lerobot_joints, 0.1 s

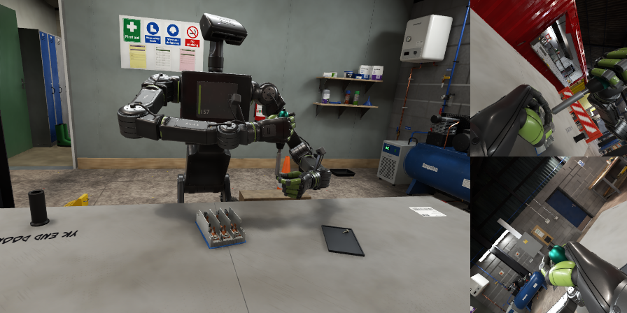R joints 73 16 -87 88 8 26 153, 396 196 337, -67 74 8, 74 66 13, 0, tips 35 64 103, 20 38 68, 5 37 68, -9 33 63, -22 31 61. L joints 4 37 -13 95 130 -49 -1, 440 145 155, -15 -99 5, -99 15 0, 0, tips 18 -41 106, 19 -54 108, 6 -45 63, -10 -43 56, -22 -41 51. Torso joints 405. Base. Camera 1237 -176 441, -94 22 -25, 21 98 6
{"right_j1.pos": 72.7, "right_j2.pos": 15.9, "right_j3.pos": -87.0, "right_j4.pos": 87.7, "right_j5.pos": 7.9, "right_j6.pos": 25.7, "right_j7.pos": 153.4, "right_grip.pos": 0, "right_thumb_x.pos": 34.8, "right_thumb_y.pos": 63.7, "right_thumb_z.pos": 102.7, "right_index_x.pos": 19.9, "right_index_y.pos": 37.8, "right_index_z.pos": 67.7, "right_middle_x.pos": 5.0, "right_middle_y.pos": 36.9, "right_middle_z.pos": 68.1, "right_ring_x.pos": -9.1, "right_ring_y.pos": 32.7, "right_ring_z.pos": 63.3, "right_little_x.pos": -22.0, "right_little_y.pos": 31.1, "right_little_z.pos": 60.7, "left_j1.pos": 3.7, "left_j2.pos": 36.5, "left_j3.pos": -12.6, "left_j4.pos": 94.7, "left_j5.pos": 129.9, "left_j6.pos": -48.9, "left_j7.pos": -0.8, "left_grip.pos": 0, "left_thumb_x.pos": 17.7, "left_thumb_y.pos": -41.0, "left_thumb_z.pos": 105.9, "left_index_x.pos": 19.1, "left_index_y.pos": -54.3, "left_index_z.pos": 107.5, "left_middle_x.pos": 6.3, "left_middle_y.pos": -45.0, "left_middle_z.pos": 63.0, "left_ring_x.pos": -10.2, "left_ring_y.pos": -42.6, "left_ring_z.pos": 56.0, "left_little_x.pos": -21.8, "left_little_y.pos": -41.3, "left_little_z.pos": 50.9, "t1.pos": 404.9, "forward.pos": 0.0, "left.pos": 0.0, "turn_left.pos": 0.0}

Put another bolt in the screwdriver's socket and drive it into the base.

{"right_j1.pos": 72.9, "right_j2.pos": 16.0, "right_j3.pos": -87.1, "right_j4.pos": 87.8, "right_j5.pos": 7.8, "right_j6.pos": 25.5, "right_j7.pos": 153.4, "right_grip.pos": 0, "right_thumb_x.pos": 34.1, "right_thumb_y.pos": 64.3, "right_thumb_z.pos": 102.3, "right_index_x.pos": 20.4, "right_index_y.pos": 46.7, "right_index_z.pos": 57.6, "right_middle_x.pos": 5.2, "right_middle_y.pos": 44.9, "right_middle_z.pos": 55.1, "right_ring_x.pos": -10.3, "right_ring_y.pos": 43.6, "right_ring_z.pos": 54.1, "right_little_x.pos": -22.8, "right_little_y.pos": 41.1, "right_little_z.pos": 47.7, "left_j1.pos": -2.1, "left_j2.pos": 35.7, "left_j3.pos": -10.6, "left_j4.pos": 100.9, "left_j5.pos": 127.9, "left_j6.pos": -38.5, "left_j7.pos": -0.7, "left_grip.pos": 0, "left_thumb_x.pos": 20.7, "left_thumb_y.pos": -57.1, "left_thumb_z.pos": 95.9, "left_index_x.pos": 23.1, "left_index_y.pos": -36.3, "left_index_z.pos": 92.6, "left_middle_x.pos": 6.2, "left_middle_y.pos": -45.0, "left_middle_z.pos": 62.9, "left_ring_x.pos": -10.4, "left_ring_y.pos": -42.8, "left_ring_z.pos": 55.8, "left_little_x.pos": -21.2, "left_little_y.pos": -41.3, "left_little_z.pos": 51.4, "t1.pos": 405.6, "forward.pos": -0.1, "left.pos": 0.2, "turn_left.pos": 0.0}
